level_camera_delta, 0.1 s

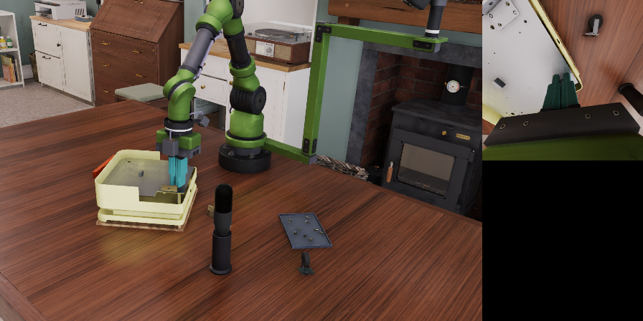R -129 495 1003, -2 100 -4, 91 0 -41, 6. Camera 1362, 2 40 92, 100 -5 0

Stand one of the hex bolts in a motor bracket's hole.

R501504501500500500494
